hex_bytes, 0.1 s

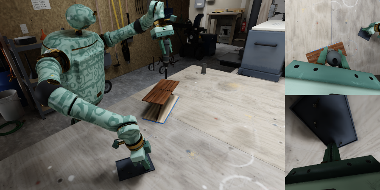R -18 581 460, 29 96 0, -1 0 100, 4. L 112 228 863, 22 91 -35, -85 0 -53, 31. Base. Camera 601, -3 48 87, 100 6 0

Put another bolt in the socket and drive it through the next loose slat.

80D8047FF7FC894800F00800800800800800800FFF800800800
